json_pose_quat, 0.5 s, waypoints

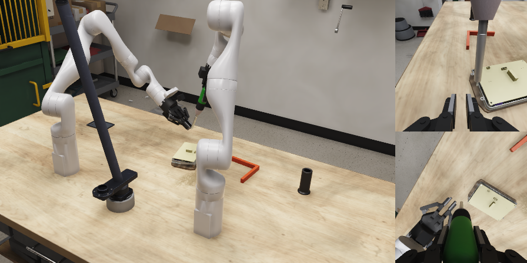R 507 -40 270, 1 32 -95, -73 -64 -22, 36. L 531 62 94, 0 -82 -58, -100 0 0, 14. Camera -912 -861 917, 77 46 -45, 52 -85 2
{"right": {"position": [0.507, -0.040, 0.270], "rotation": [0.152, -0.904, 0.396, 0.063], "gripper": 0.036}, "left": {"position": [0.531, 0.062, 0.094], "rotation": [0.326, 0.626, -0.629, 0.325], "gripper": 0.014}}

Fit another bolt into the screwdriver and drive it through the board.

{"right": {"position": [0.392, -0.015, 0.269], "rotation": [0.061, -0.988, 0.139, 0.005], "gripper": 0.026}, "left": {"position": [0.470, 0.051, 0.093], "rotation": [0.322, 0.591, -0.683, 0.283]}}
